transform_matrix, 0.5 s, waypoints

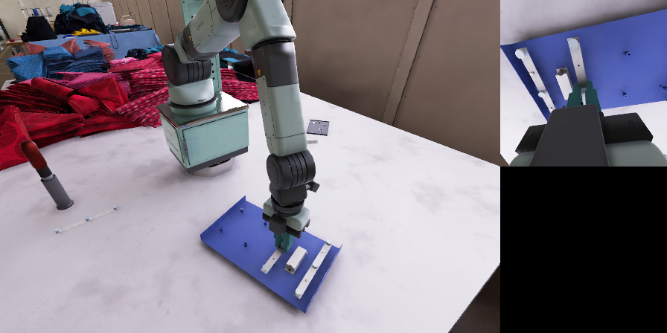R 492 -40 52, 0 -1 -100, -95 -32 0, 12. Camera 772 -308 553, -69 44 -58, 56 83 -3
matrix: 0.317 -0.948 -0.001 0.492 -0.948 -0.317 -0.007 -0.040 0.006 0.003 -1.000 0.052; gripper: 0.012

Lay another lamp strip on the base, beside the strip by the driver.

matrix: 0.317 -0.948 0.016 0.492 -0.948 -0.317 0.004 -0.040 0.001 -0.016 -1.000 0.047; gripper: 0.004
